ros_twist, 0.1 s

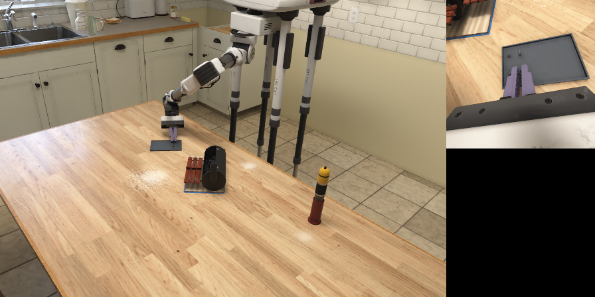R 660 -19 18, 43 66 -61, 84 -55 0, 6. Base. Camera 1571 1298 891, -60 -63 -50, -74 67 4

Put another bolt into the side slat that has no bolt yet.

twist: {linear: {x: -0.001, y: 0.001, z: 0.050}, angular: {x: 0.00, y: 0.03, z: 0.01}}
gripper: {position: 0.004}
cmd_vel: {linear: {x: 0.000, y: 0.000}, angular: {z: 0.00}}
